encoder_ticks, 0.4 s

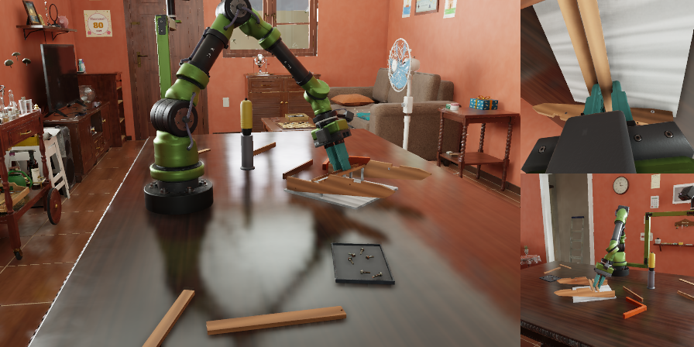R joints -37 32 -21 108 -31 40 166, 441 72 56, 26 -32 -91, -59 70 -41, 17. Camera 73 -1130 382, 11 96 -27, 99 -12 -2
1629,2416,1813,3274,1690,2509,3941,17

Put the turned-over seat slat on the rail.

1630,2418,1813,3272,1690,2511,3940,32
